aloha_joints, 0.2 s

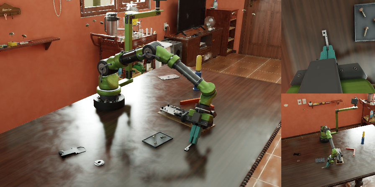R joints 4 61 6 60 -58 77 88, 560 -110 17, -2 -47 -88, -100 4 0, 6. Camera 1021 -1156 658, -54 76 -36, 82 58 1
[0.064, 1.059, 0.099, 1.052, -1.019, 1.347, 1.528, 0.06]

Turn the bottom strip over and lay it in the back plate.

[0.063, 1.037, 0.097, 1.052, -1.017, 1.368, 1.507, 0.06]
